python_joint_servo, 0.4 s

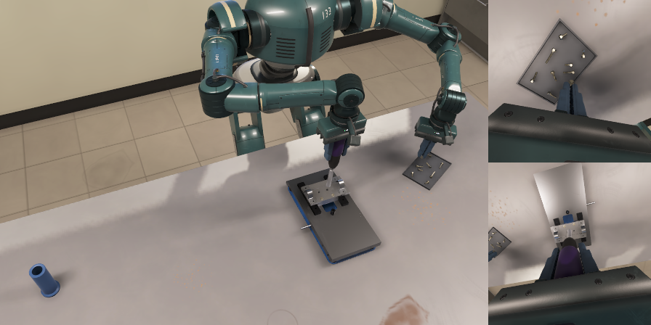R joints 96 23 -86 91 -84 96 -112, 467 -64 241, -1 1 -100, 1 -100 -1, 35. L joints 40 62 -51 105 -107 84 -2, 419 310 46, 1 -13 -99, -61 -79 10, 3. Torso joints 366. Base. Camera 1119 -560 1091, -62 23 -75, 35 94 0
right.servo_j([1.678, 0.409, -1.504, 1.593, -1.463, 1.677, -1.957])
right.gripper.move(0.035)
left.servo_j([0.695, 1.084, -0.886, 1.831, -1.860, 1.461, -0.042])
left.gripper.move(0.003)
torso.move(0.366)
base.move(0.000, 0.000, 0.000)

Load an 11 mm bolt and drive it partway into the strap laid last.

right.servo_j([1.781, 0.184, -1.441, 1.430, -1.381, 1.762, -1.870])
right.gripper.move(0.000)
left.servo_j([0.584, 1.059, -0.734, 1.829, -1.443, 1.217, -0.551])
left.gripper.move(0.000)
